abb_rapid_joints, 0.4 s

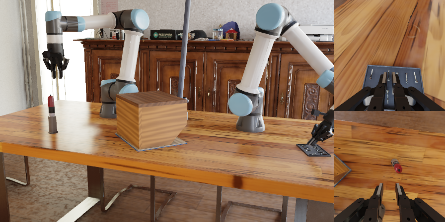R joints -27 -12 108 96 90 -33, 480 -482 302, 0 0 -100, 11 -99 0, 27. L joints -79 15 121 103 71 -153, 336 716 47, 22 -57 -79, -93 -37 0, 10. Camera 1868 602 491, -92 -33 -22, -34 94 0
T_ROB_R: MoveAbsJ [-26.8,-12.1,107.5,95.8,90.2,-33.3], vmax, fine, tool0;
T_ROB_R: g_MoveTo 27.3;
T_ROB_L: MoveAbsJ [-78.9,15.4,120.6,102.8,70.8,-153.0], vmax, fine, tool0;
T_ROB_L: g_MoveTo 10.1;

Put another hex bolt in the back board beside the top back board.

T_ROB_L: MoveAbsJ [-79.1,16.6,121.0,104.2,70.4,-152.9], vmax, fine, tool0;
